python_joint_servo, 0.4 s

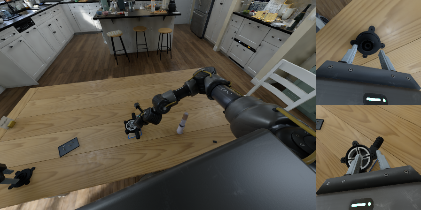R joints 74 22 -110 111 -28 -49 -69, 506 -10 882, 51 43 -74, 65 -76 1, 46. L joints 78 64 -118 57 -53 15 36, 436 677 816, 0 0 -100, 80 60 0, 64. Torso joints 796. Base. Camera 121 -26 1486, 59 -22 -78, -35 -94 0
right.servo_j([1.296, 0.377, -1.926, 1.942, -0.484, -0.847, -1.200])
right.gripper.move(0.046)
left.servo_j([1.354, 1.120, -2.066, 0.997, -0.917, 0.270, 0.632])
left.gripper.move(0.064)
torso.move(0.796)
base.move(0.000, 0.000, 0.000)

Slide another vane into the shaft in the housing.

right.servo_j([1.309, 0.372, -1.937, 1.913, -0.470, -0.817, -1.206])
left.servo_j([1.348, 1.118, -2.066, 0.992, -0.912, 0.272, 0.633])
torso.move(0.798)
